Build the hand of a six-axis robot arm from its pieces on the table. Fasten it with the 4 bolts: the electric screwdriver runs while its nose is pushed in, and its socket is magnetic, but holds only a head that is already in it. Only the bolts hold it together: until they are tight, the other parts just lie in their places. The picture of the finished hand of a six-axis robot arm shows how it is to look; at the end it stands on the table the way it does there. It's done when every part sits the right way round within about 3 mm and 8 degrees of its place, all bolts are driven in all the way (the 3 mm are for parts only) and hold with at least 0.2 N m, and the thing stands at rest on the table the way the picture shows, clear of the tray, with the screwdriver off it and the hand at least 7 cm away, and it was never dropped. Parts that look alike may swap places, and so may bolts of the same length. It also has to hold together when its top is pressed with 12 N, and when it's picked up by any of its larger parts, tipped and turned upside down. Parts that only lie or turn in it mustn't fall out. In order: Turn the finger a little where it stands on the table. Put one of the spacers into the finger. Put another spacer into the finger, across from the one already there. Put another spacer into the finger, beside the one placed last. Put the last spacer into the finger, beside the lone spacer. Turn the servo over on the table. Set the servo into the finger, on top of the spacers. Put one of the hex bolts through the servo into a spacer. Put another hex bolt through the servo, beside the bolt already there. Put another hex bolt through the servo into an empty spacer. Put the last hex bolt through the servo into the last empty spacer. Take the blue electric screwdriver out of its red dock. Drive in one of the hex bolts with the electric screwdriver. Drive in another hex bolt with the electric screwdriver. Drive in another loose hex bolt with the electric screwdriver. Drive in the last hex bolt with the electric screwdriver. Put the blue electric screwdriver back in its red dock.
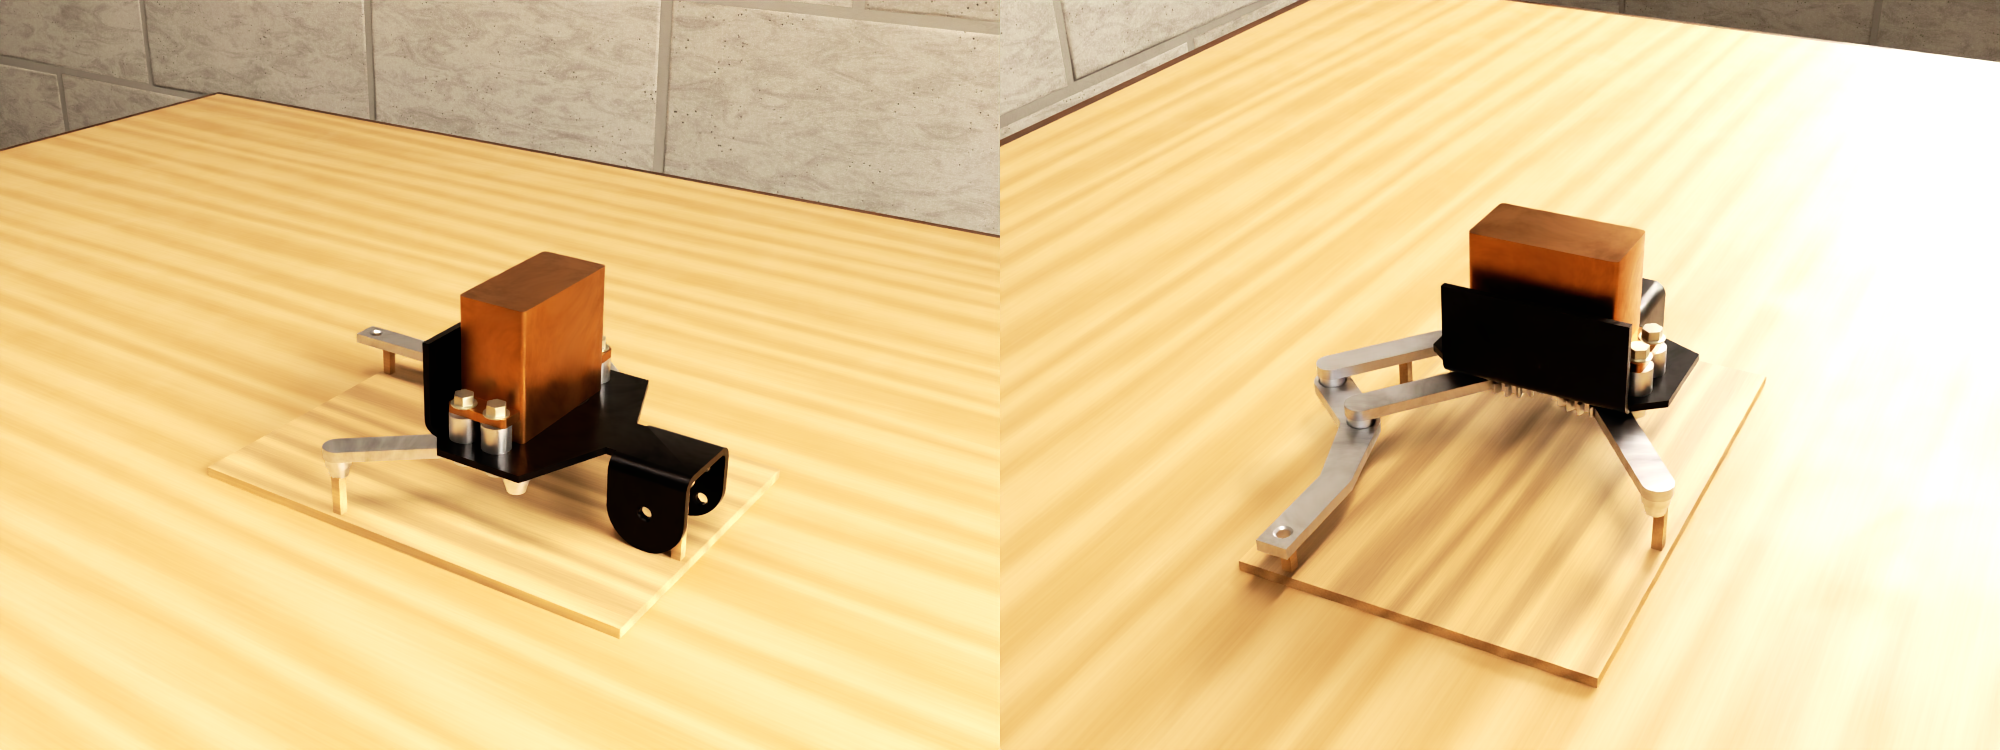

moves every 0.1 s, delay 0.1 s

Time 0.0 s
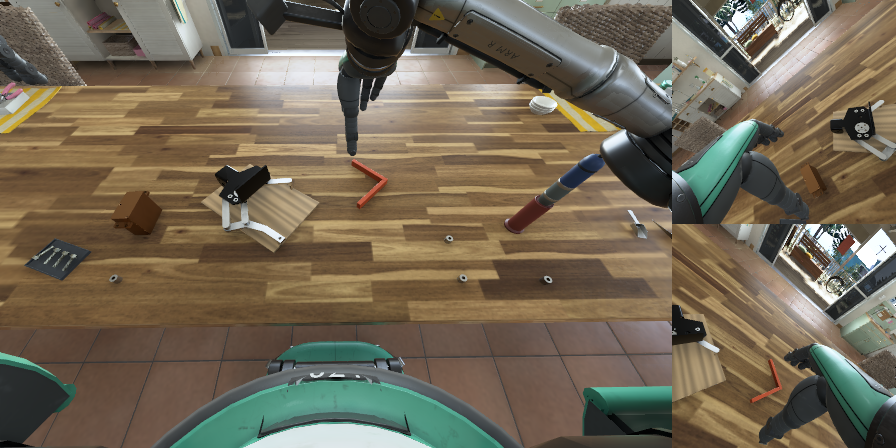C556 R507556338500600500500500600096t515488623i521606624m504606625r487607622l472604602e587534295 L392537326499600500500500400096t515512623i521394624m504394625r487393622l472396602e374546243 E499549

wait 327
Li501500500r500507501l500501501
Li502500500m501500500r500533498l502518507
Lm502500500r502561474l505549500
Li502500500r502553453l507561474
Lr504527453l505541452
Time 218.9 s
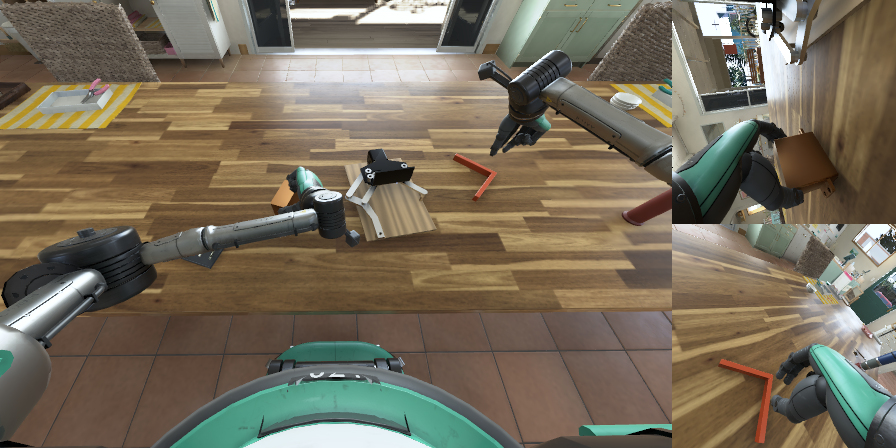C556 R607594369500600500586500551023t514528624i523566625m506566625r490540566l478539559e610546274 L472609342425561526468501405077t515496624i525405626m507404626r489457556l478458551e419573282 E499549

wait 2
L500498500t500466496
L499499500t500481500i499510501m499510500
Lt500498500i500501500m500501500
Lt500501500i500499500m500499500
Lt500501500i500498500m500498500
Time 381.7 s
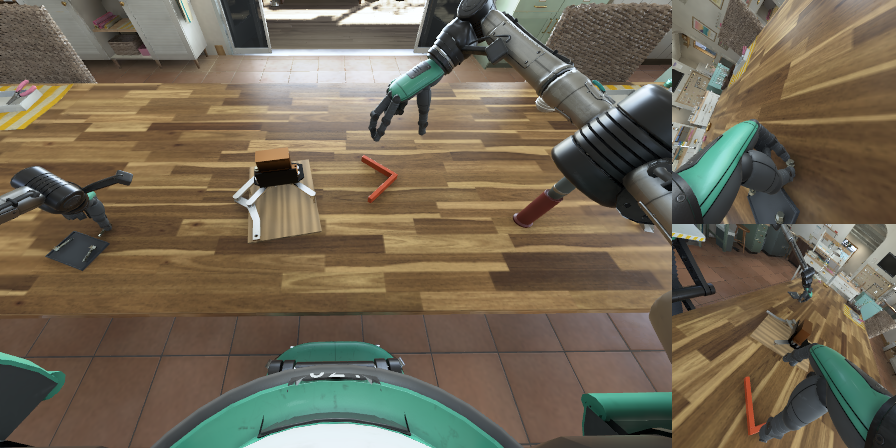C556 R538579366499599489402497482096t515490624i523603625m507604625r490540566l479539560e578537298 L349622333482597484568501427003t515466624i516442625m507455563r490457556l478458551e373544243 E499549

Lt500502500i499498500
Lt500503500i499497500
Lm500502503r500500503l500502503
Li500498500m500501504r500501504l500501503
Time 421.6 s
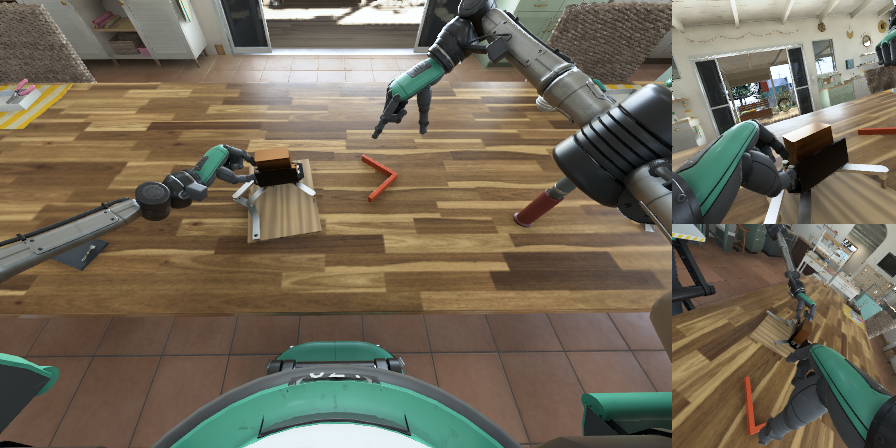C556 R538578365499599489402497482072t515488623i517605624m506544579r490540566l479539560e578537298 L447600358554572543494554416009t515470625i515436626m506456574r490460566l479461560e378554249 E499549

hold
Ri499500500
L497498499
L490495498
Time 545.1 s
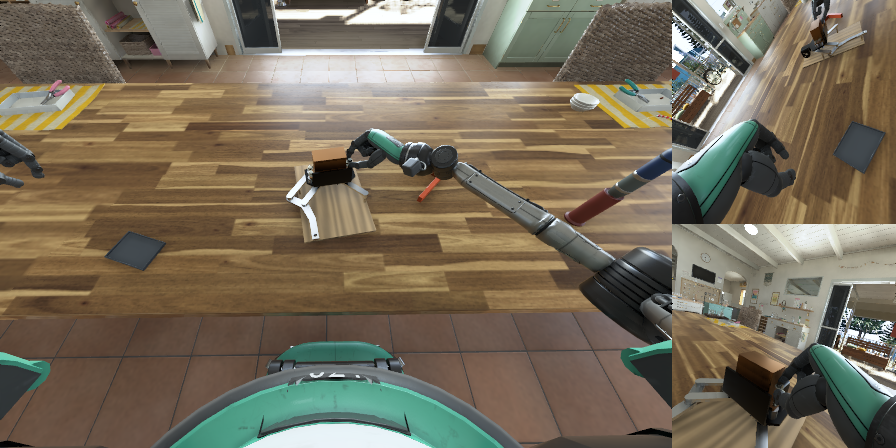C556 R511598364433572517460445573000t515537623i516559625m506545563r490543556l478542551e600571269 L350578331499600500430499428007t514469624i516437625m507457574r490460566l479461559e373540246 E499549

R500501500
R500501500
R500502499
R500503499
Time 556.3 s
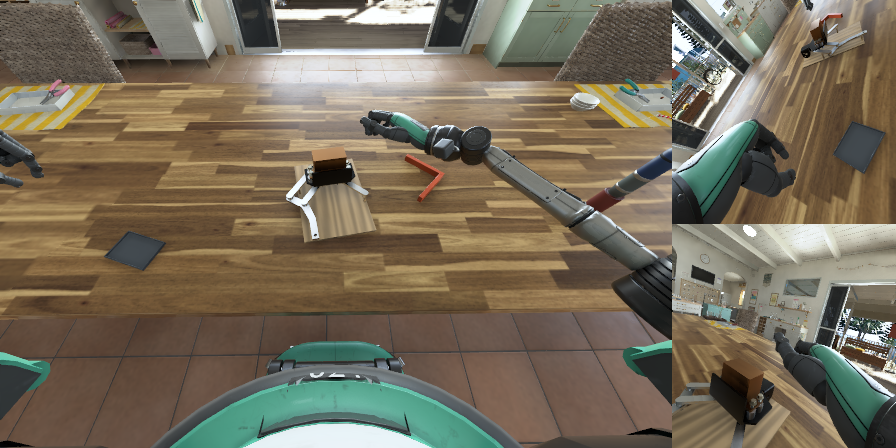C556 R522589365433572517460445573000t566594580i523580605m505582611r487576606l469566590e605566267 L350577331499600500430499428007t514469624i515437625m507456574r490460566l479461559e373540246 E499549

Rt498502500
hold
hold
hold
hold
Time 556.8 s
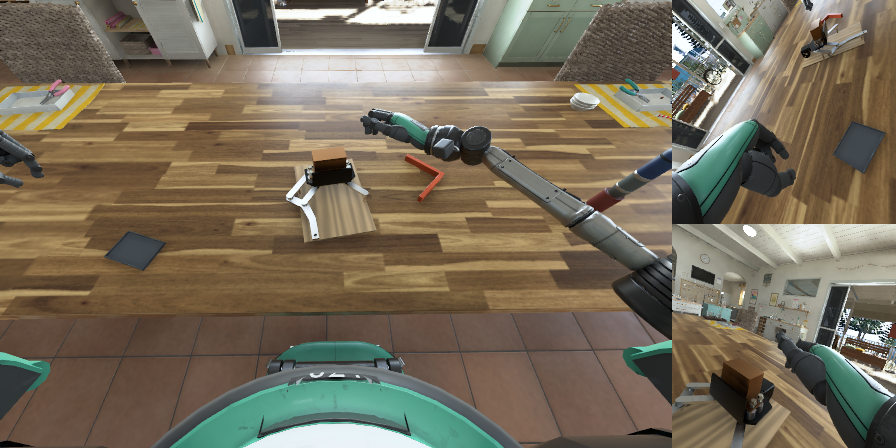C556 R522589365433572517460445573000t564596580i523580605m505584611r487578606l468569591e605566267 L350577331499600500430499428007t514469624i515437625m507456574r490460566l479461559e373540246 E499549

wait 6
E487500
E466500
E447500
E445500
hold
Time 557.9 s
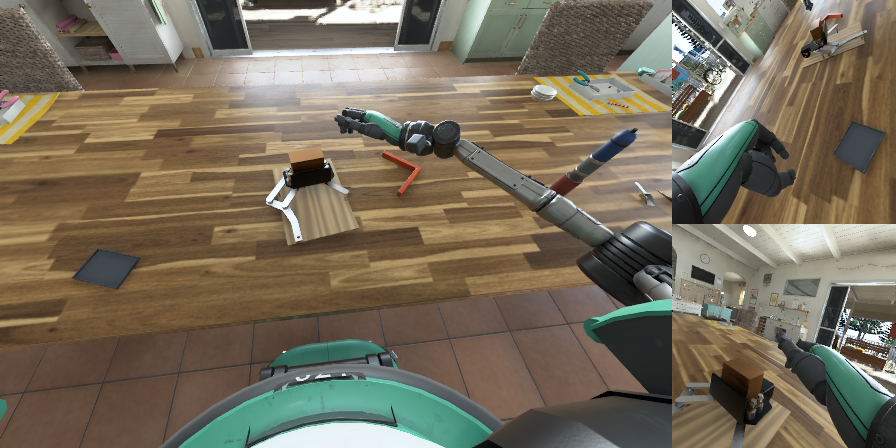C556 R505589367431572508451445568000t564596580i523580605m505584611r487578606l468569591e600566280 L338577310499600500440499420007t514469624i515437625m507456574r490460566l479461559e372540230 E492549

hold
hold
hold
hold
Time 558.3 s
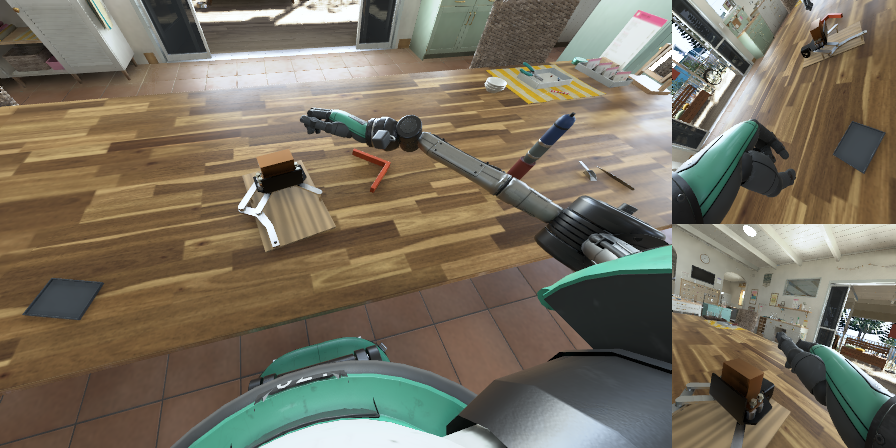C556 R491589367431572501444445562000t564596580i523580605m505584611r487578606l468569591e594566290 L331578294499600500449499414007t514469624i515437625m507456574r490460566l479461559e373540217 E486549

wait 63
R500497500
R500489500
R500478500
R501464500
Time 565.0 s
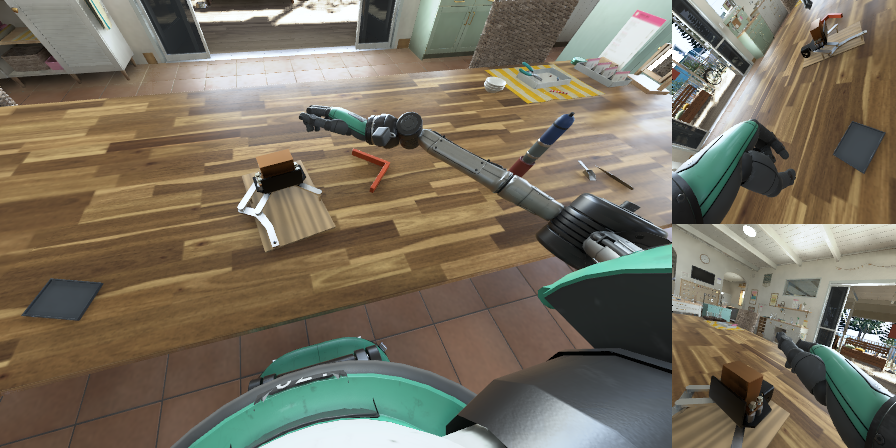C556 R491586367431572501444445562000t564596580i523580605m505584611r487578606l468569591e595565290 L331578294499600500449499414007t514469624i515437625m507456574r490460566l479461559e373540217 E486549

R501453500
R501449500
R501452499e506476508
R500462500
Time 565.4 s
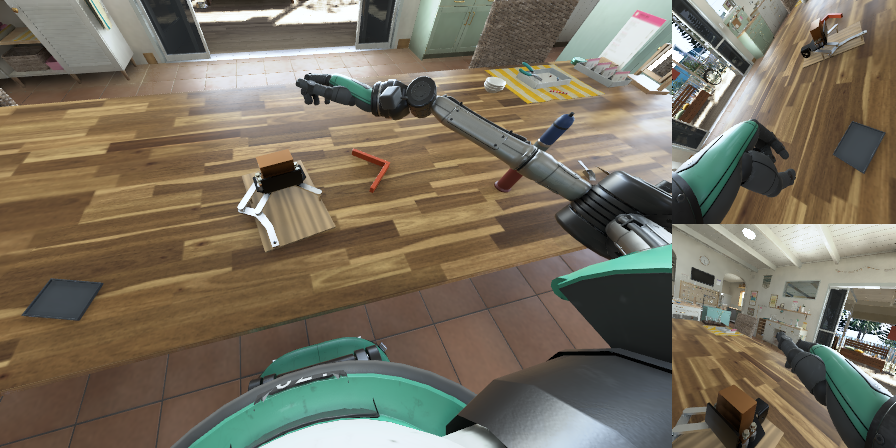C556 R491568367431572501444445562000t564596580i523580605m505584611r487578606l468569591e597557293 L331578294499600500449499414007t514469624i515437625m507456574r490460566l479461559e373540217 E486549

R500474499
R500487500
hold
hold
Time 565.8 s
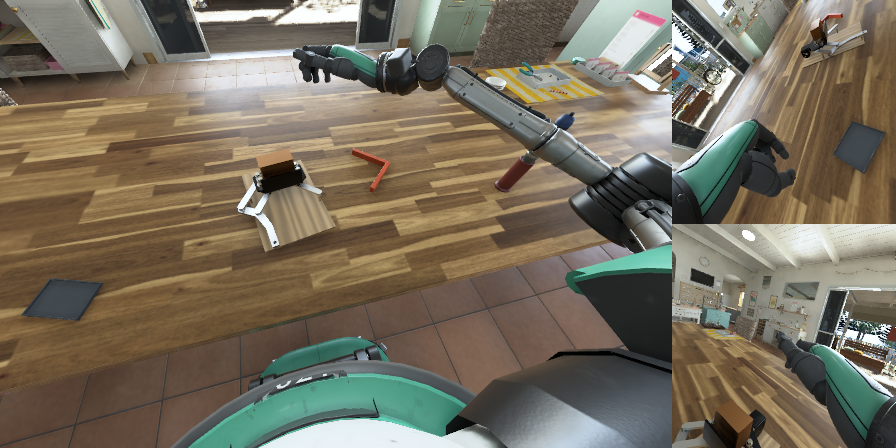C556 R491559367431572501444446563000t564596580i523580605m505584611r487578606l468569591e599552295 L331577294499600500449499414007t514469624i515437625m507456574r490460566l479461559e373540217 E486549

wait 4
R503500501499501501500
R507500504497502503500
R512500508495504504500
R517501511493505506500e503509493
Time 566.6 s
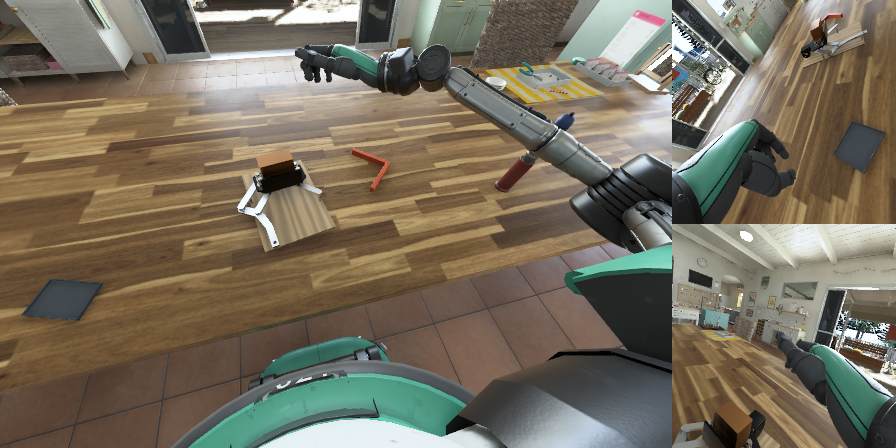C556 R493559368430571501446446564000t564596580i523580605m505584611r487578606l468569591e599552294 L331577294499600500449499414007t514469624i515437625m507456574r490460566l479461559e373540217 E486549

R523501514492506507500
R529503515490508509500e505515488
R537504518489510510500
R545507519487511512500e507517483
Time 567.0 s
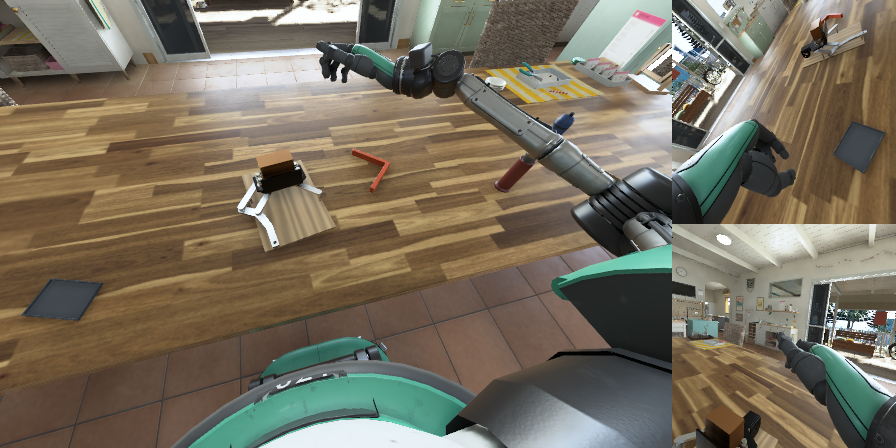C556 R501559373423564500457448574000t564596580i523580605m505584611r487578606l468569591e601556291 L331577294499600500449499414007t514469624i515437625m507456574r490460566l479461559e373540217 E486549

R553507521487512513500e507517481
R561511520486513514500e508517478
R569512518486515514500e511513476
R576514515486516514500
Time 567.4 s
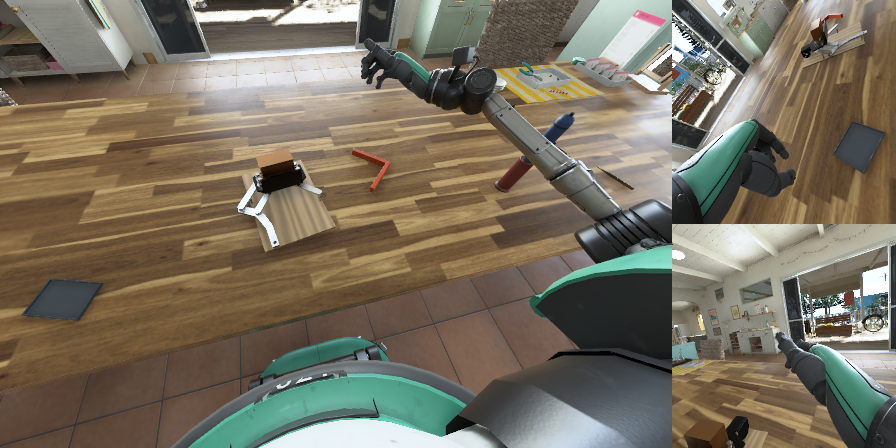C556 R522562381413549503479458588000t564596580i523580605m505584611r487578606l468569591e604562283 L331577294499600500449499414007t514469624i515437625m507456574r490460566l479461559e373540217 E486549

R584514512487517515500e512510472
R590514507488517515500
R594513501489518515500
R597510495490518514500
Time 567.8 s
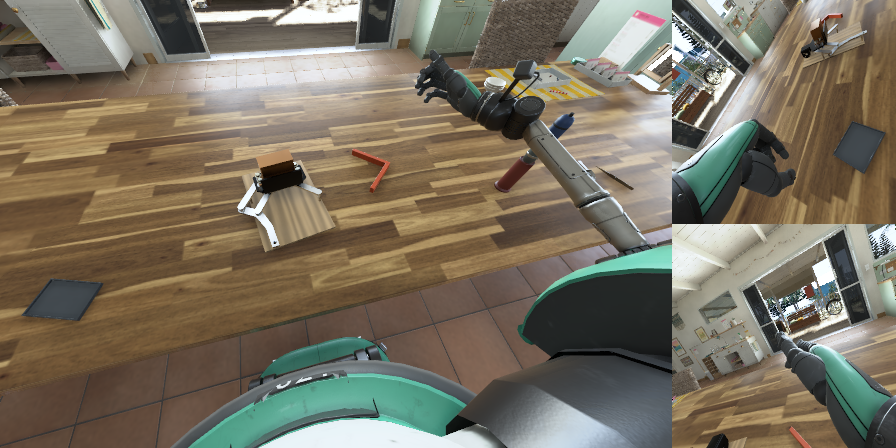C556 R555567386407532517509473596000t564596580i523580605m505584611r487578606l468569591e609566272 L331578294499600500449499414007t514469624i515437625m507456574r490460566l479461559e373540217 E486549

R598507489492518513500
R597503483493518512500e512497470
R594499478495517511500e512494471
R589493474497516510500e512491473
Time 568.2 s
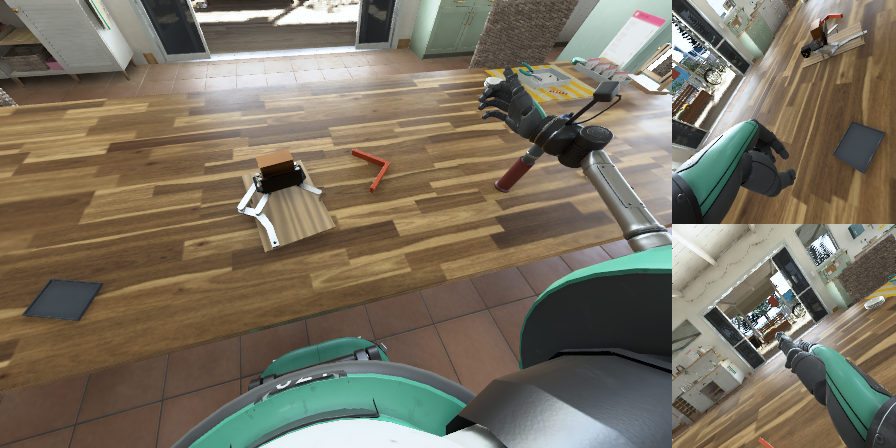C556 R594570382409518538537489592000t564596580i523580605m505584611r487578606l468569591e614566259 L331578294499600500449499414007t514469624i515437625m507456574r490460566l479461559e373540217 E486549

R583489472498515509500e511490475
R577485471499514507500e510488477
R569482471501512506500e508487481
R560480472501511505500
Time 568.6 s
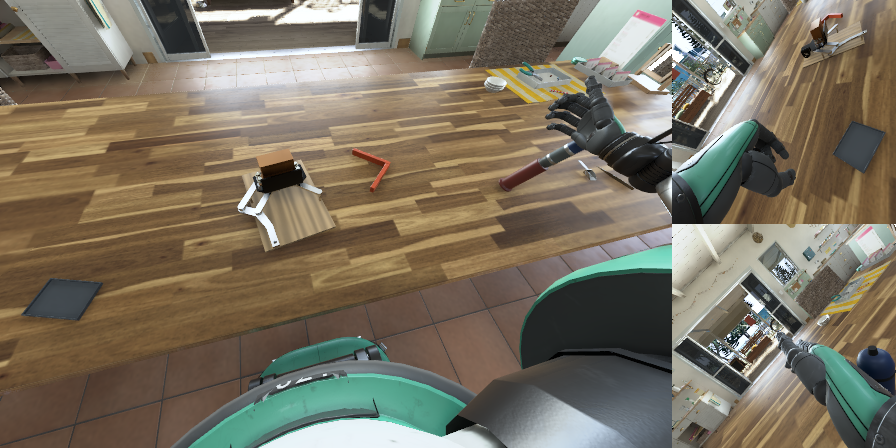C556 R629565372418509557557498582000t564596580i523580605m505584611r487578606l468569591e619562248 L331577294499600500449499414007t514469624i515437625m507456574r490460566l479461559e373540217 E486549

R550479474502509504500e506488486
R541481478502507503500
R532482482502506503500e505490491
R524486486501505502500
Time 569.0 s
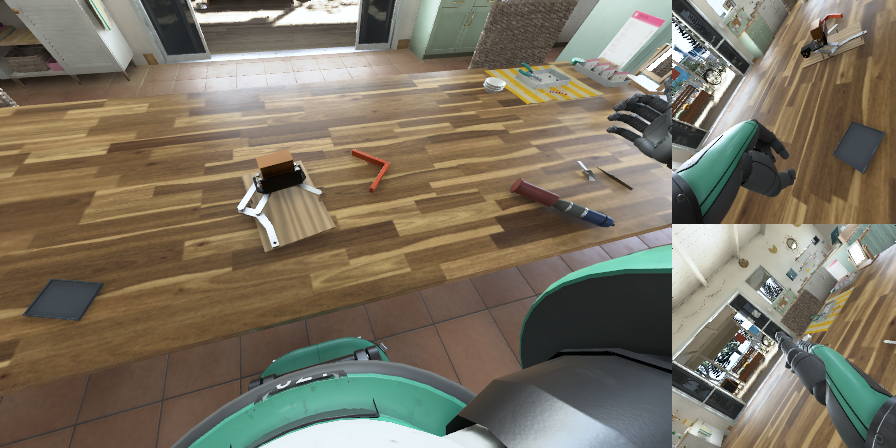C556 R650557362426503568568500574000t564596580i523580605m505584611r487578606l468569591e621558242 L331578294499600500449499414007t514469624i515437625m507456574r490460566l479461559e373540217 E486549

R516490490501503501500
R509493494
hold
hold
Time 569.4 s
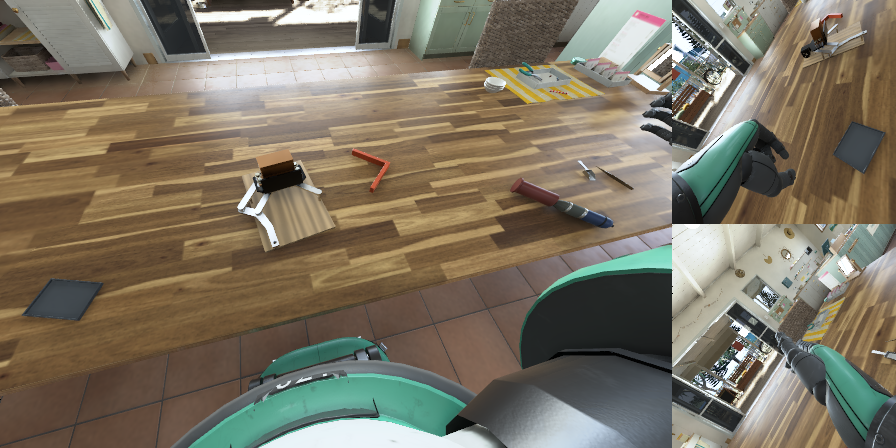C556 R658552357430501571571500570000t564596580i523580605m505584611r487578606l468569591e622556240 L331577294499600500449499414007t514469624i515437625m507456574r490460566l479461559e373540217 E486549

hold
R500500500
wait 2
R500506500
R500514500
R500527500500501501500e491520506
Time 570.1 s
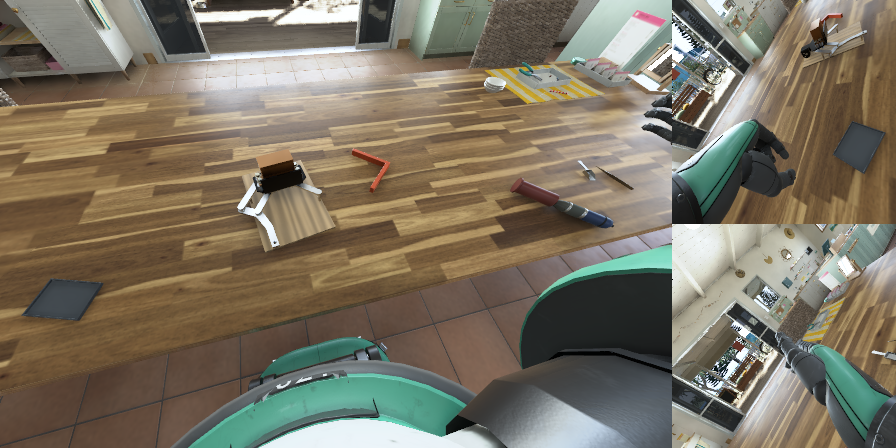C556 R658553357430501571571500570000t564596580i523580605m505584611r487578606l468569591e621556240 L331578294499600500449499414007t514469624i515437625m507456574r490460566l479461559e373540217 E486549

R499536501e487528510
R494536507e485529514
R488529513e486525515
R485516515
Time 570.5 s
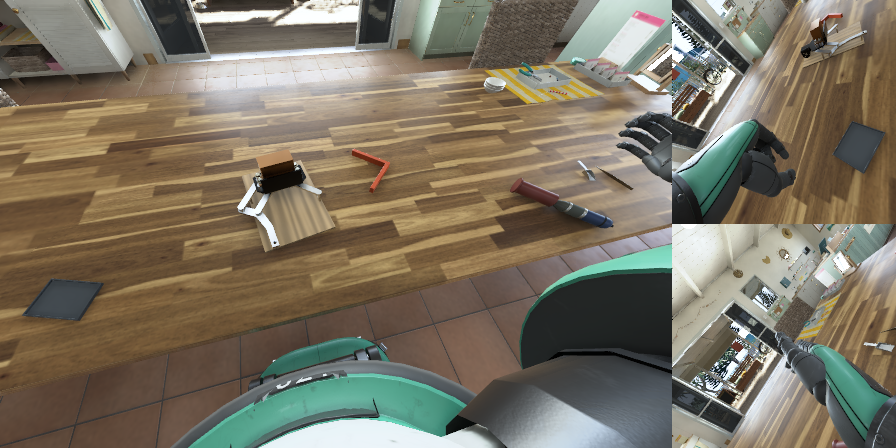C556 R657566358430500571571500570000t564596580i523580605m505584611r487578606l468569591e617565244 L331578294499600500449499414007t514469624i515437625m507456574r490460566l479461559e373540217 E486549

R486506513
R491500508
hold
hold
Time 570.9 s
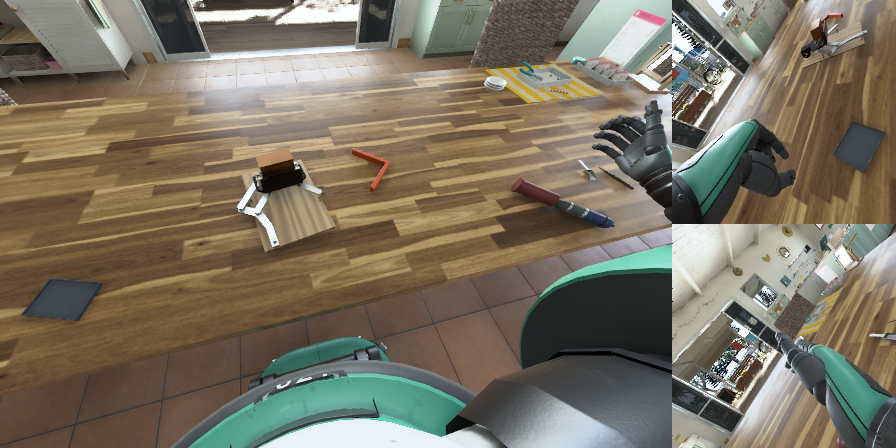C556 R652570363430500571571500570000t564596580i523580605m505584611r487578606l468569591e614569247 L331577294499600500449499414007t514469624i515437625m507456574r490460566l479461559e373540217 E486549

hold
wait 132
Rt503497501i500501502
Rt512478514i499506511m500503504r500502502
Rt506447533i499517517m499510509r500508508l501505506
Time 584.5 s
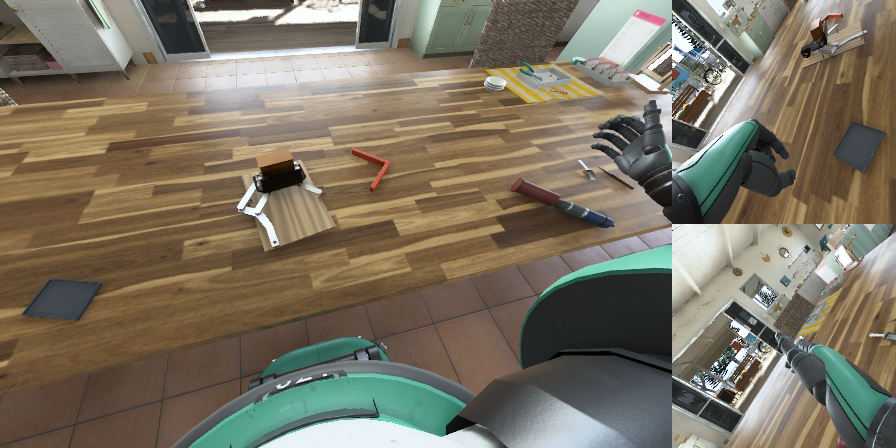C556 R652570363430500572572500570000t565595580i523581606m505584611r487578606l468569591e614569247 L331577294499600500449499414007t514469624i515437625m507456574r490460566l479461559e373540217 E486549

Rt477421541i499525513m499517512r500518513l503517513
Rt443417527m499516509r500520512l503530510
Rt452445510i499505501m500508504r501515506l502529501
Rt470473498m500505501l502513498
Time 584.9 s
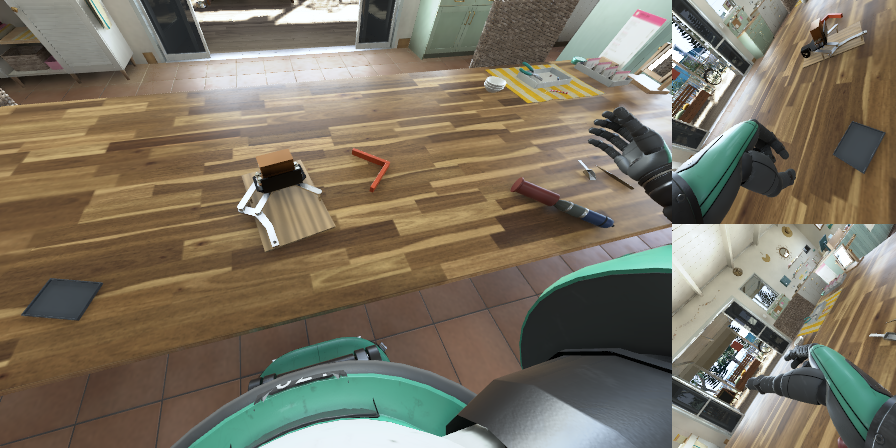C556 R652570363430500572572500570074t547515625i522607623m504602624r487597620l470589605e614569247 L331577294499600500449499414007t514469624i515437625m507456574r490460566l479461559e373540217 E486549

Rt489490498m500503501r500505500l501502500
Rt494496499
Rl501500500
Rl500502499
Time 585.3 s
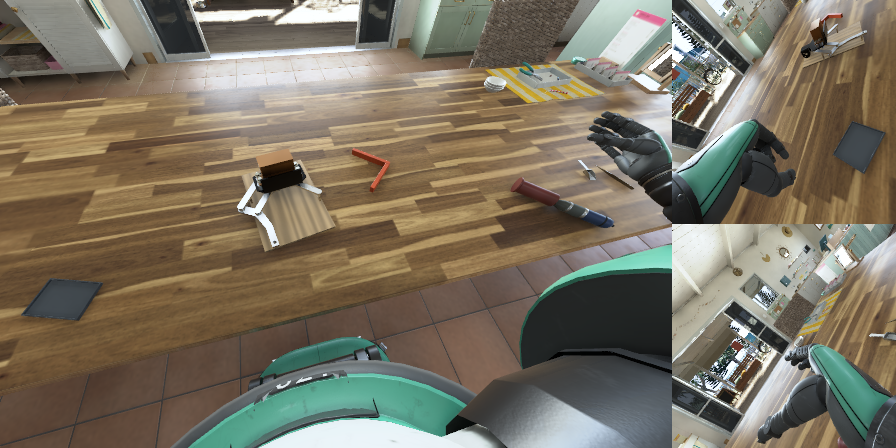C556 R652570363430500572572500570096t516488623i521606624m504607625r487606621l471603603e614569247 L331577294499600500449499414007t514469624i515437625m507456574r490460566l479461559e373540217 E486549

Rl500502499
hold
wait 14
R499500500500499499500
R498502500498499496500
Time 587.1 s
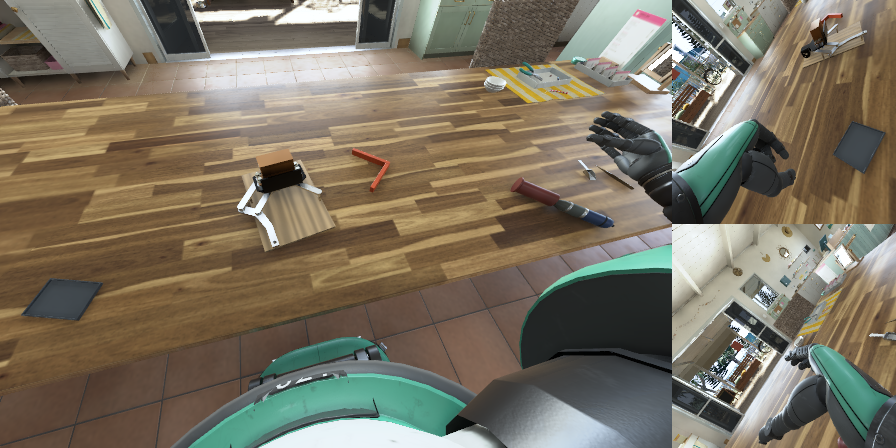C556 R652570363430500571571500570096t515488623i521606624m504607625r487606621l472604602e614569247 L331577294499600500449499414007t514469624i515437625m507456574r490460566l479461559e373540217 E486549

R496505501496498491500e500499502
R494509501493496486500e500498503
R494512501490495482500e501497504
R496516499488494478500e503495504
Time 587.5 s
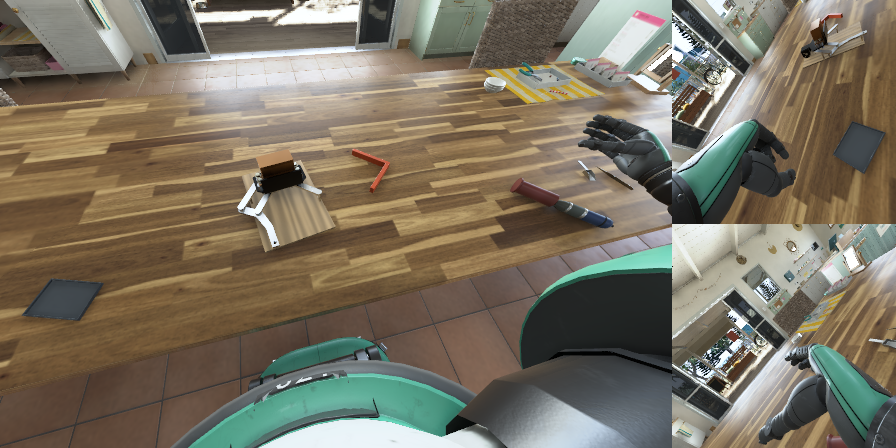C556 R650573364428515568568495573096t515488623i521606624m504607625r487606621l472604602e614569248 L331578294499600500449499414007t514469624i515437625m507456574r490460566l479461559e373540217 E486549

R499519497486494475500e504494504
R504522494483494472500e504492504
R510523491481494471500e504492505
R517522488479495470500e504491505
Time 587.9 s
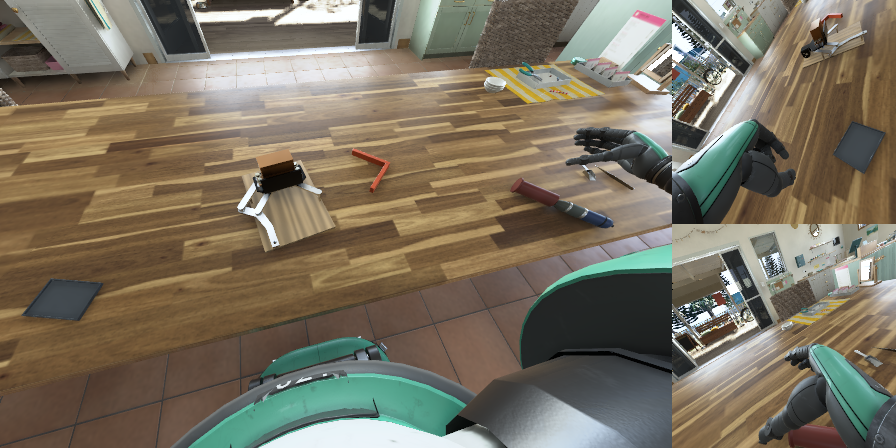C556 R650583361435553555559489580096t515488623i521606624m504607625r487606621l472604602e616567249 L331578294499600500449499414007t514469624i515437625m507456574r490460566l479461559e373540217 E486549

R523521484478497470500e505491505
R528516481478498471500e504491504
R532512479478499472500e504492504
R534507478479501474500e504492504
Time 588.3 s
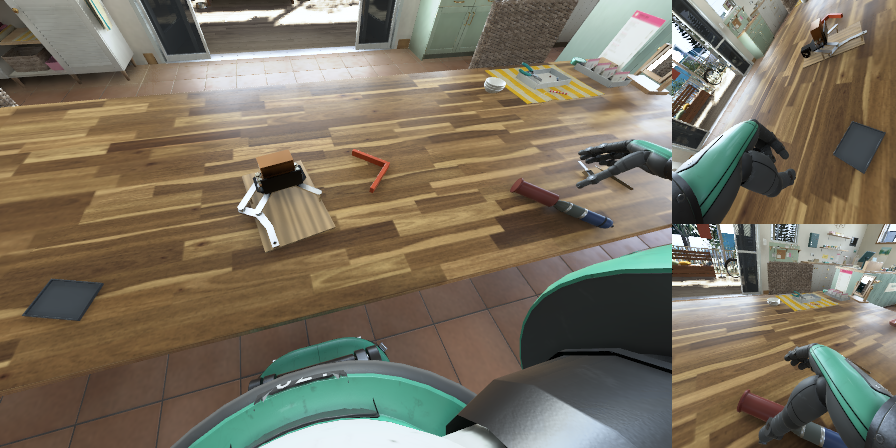C556 R661592353462587530551493586096t515488623i521606624m504607625r487606621l472604602e617563251 L331578294499600500449499414007t514469624i515437625m507456574r490460566l479461559e373540217 E486549

R533502478481502477500e503493504
R530497480484502481500e502493503
R525496482487502484500
R519496486490502488500e501496501
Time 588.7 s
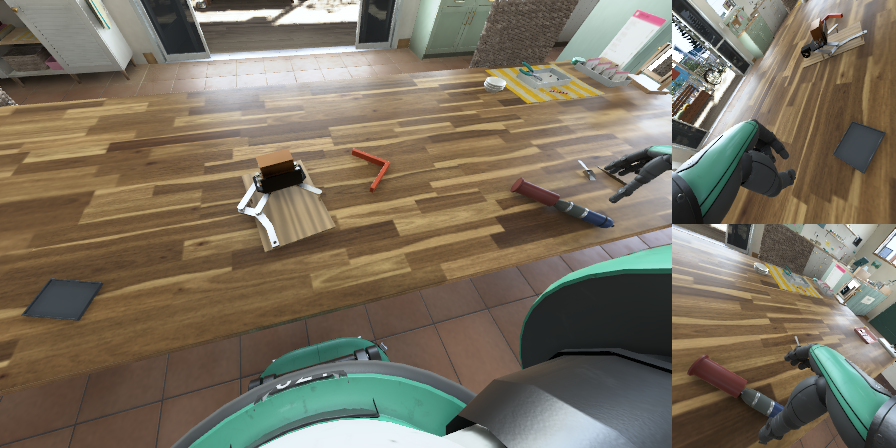C556 R675593344490599507552499585096t515488623i521606624m504607625r487606621l472604602e619560253 L331577294499600500449499414007t514469624i515437625m507456574r490460566l479461559e373540217 E486549

R512496491494502492500
hold
R502500499499500499500
hold
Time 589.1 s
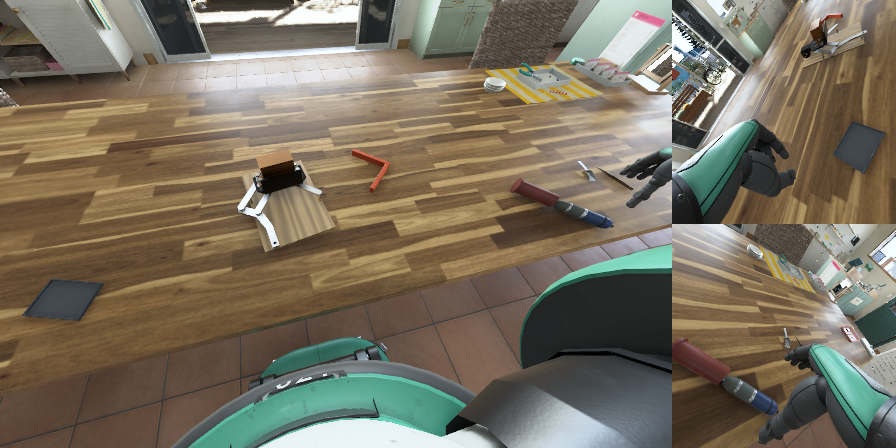C556 R680592340500600500554500584096t515488623i521606624m504607625r487606621l472604602e619560253 L331578294499600500449499414007t514469624i515437625m507456574r490460566l479461559e373540217 E486549

hold
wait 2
R499503500t500504501i500496502m500495500r500496500l500497502
R500509500
R500515500t500508501i500491501m500496500r500495500
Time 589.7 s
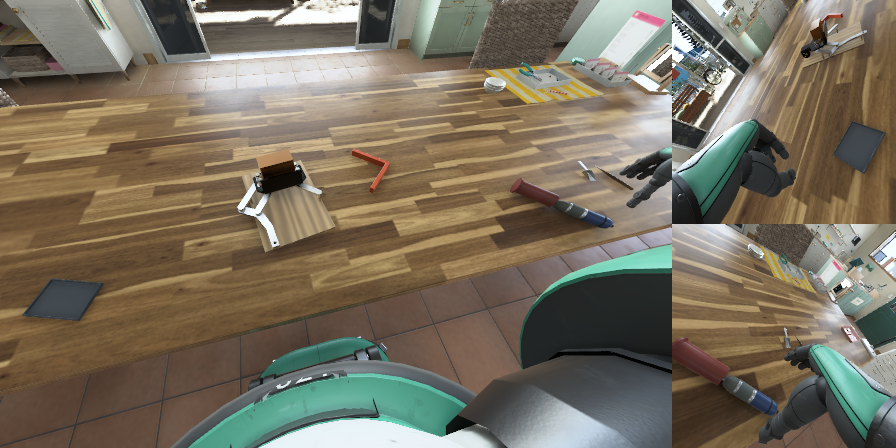C556 R680593340500600499554501584096t515489623i521605624m504605625r487605621l472604603e619559253 L331578294499600500449499414007t514469624i515437625m507456574r490460566l479461559e373540217 E486549

R500518500t499507501i500494501m500495500r500494500l500496502
R500520500t499510500i500493500m500491500r500490500l501493503
R500521500t500504500i500497500m500489500r500494500l501491504
R500520499t500506500i500493500m500488500r500494500
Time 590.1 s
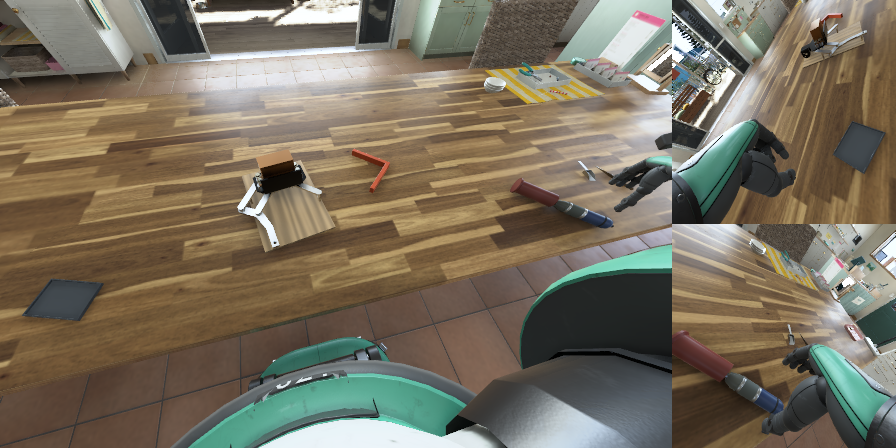C556 R680600340500600499554501584083t515499625i521596626m504597625r487596621l472598606e618562253 L331578294499600500449499414007t514469624i515437625m507456574r490460566l479461559e373540217 E486549

R500517499t500504500i500492500m500495500r500494500l500493502
R500513500i500498500m500496500r500494500l500496501
R500507500t500503500i500498500r500496500l500498500
Rt500503500i500498500
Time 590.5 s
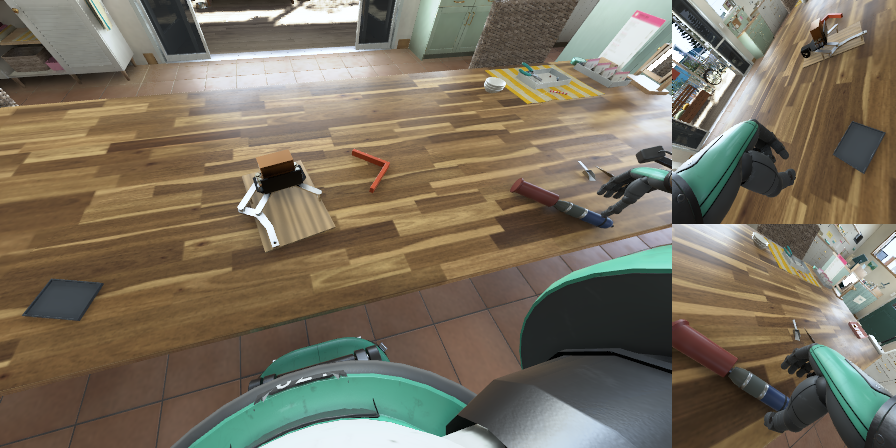C556 R680607340500600499554501584068t515505625i521588626m504587625r487588621l473588609e617564253 L331578294499600500449499414007t514469624i515437625m507456574r490460566l479461559e373540217 E486549

Rt500503500
Rt500499500i500502500
Rt500505500i500500499m500498500
Rt501511500i500496500m500496500
Rt501518498i500491499m500495499
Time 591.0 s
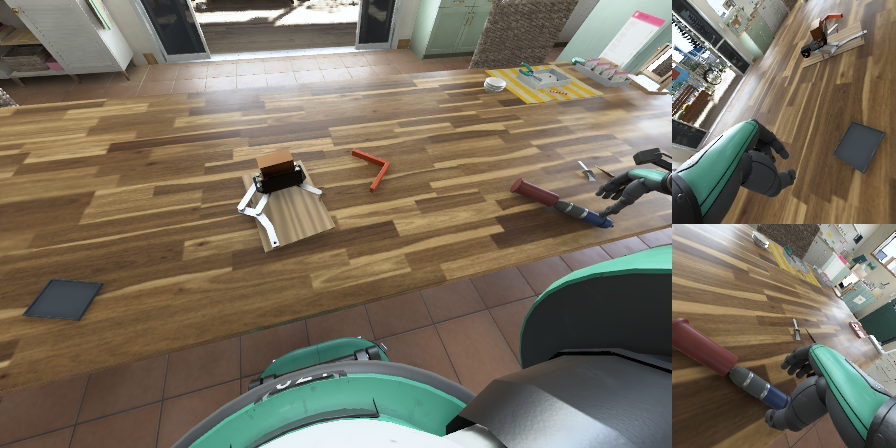C556 R680607340500600499554501584061t515510625i521587625m504585626r488587621l473588609e617564253 L331578294499600500449499414007t514469624i515437625m507456574r490460566l479461559e373540217 E486549

Rt500496500i500499500m500502500
Ri500503500
hold
hold
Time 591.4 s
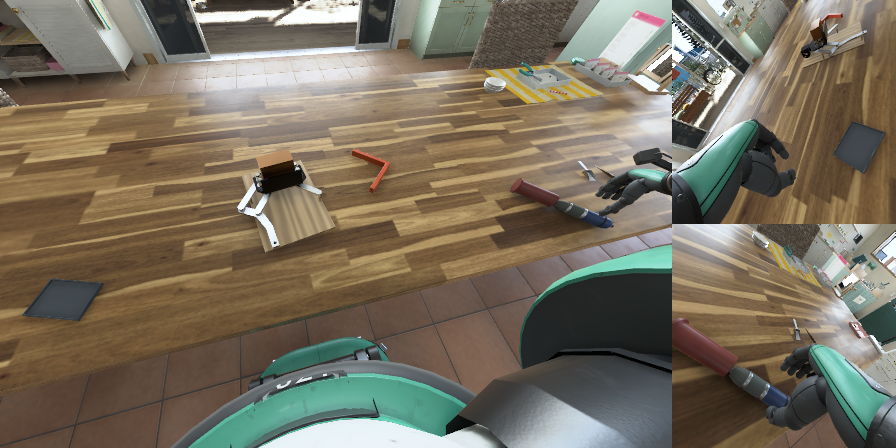C556 R680607340500600499554501584060t515510625i521584626m504585625r488587621l473588609e617564253 L331578294499600500449499414007t514469624i515437625m507456574r490460566l479461559e373540217 E486549

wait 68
R500501500
R500507501
R500514501
R500521502
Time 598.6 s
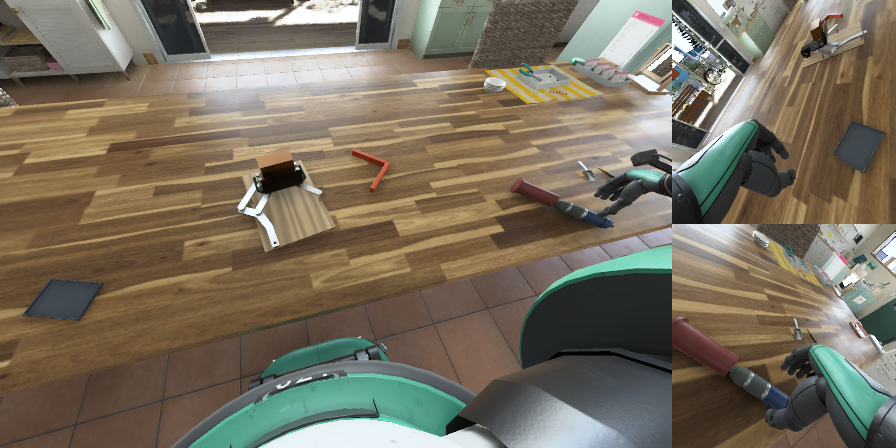C556 R680609340500600499554501584062t515508625i521585626m504585625r488587621l473588609e617564253 L331578294499600500449499414007t514469624i515437625m507456574r490460566l479461559e373540217 E486549

R501523502
R500520502
R500516500
R500513500
